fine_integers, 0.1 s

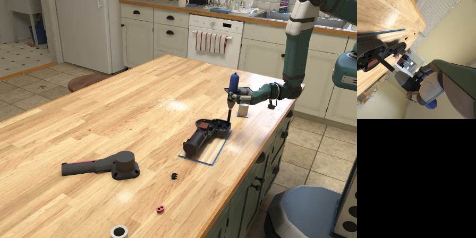R 459 372 182, 99 16 -1, -16 99 2, 26, tips 16 24 124, 24 65 125, 7 65 125. Base. Camera 85 1429 653, 44 -76 -47, -85 -52 4
45874,37162,18193,-1168,15783,1434,2598,1562,2421,12379,2421,6505,12540,723,6533,12500,0,0,0

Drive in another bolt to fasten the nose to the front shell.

45858,37081,17876,-1217,15842,1402,1142,1966,5631,11174,2149,4774,11933,547,5041,11902,1,0,-5
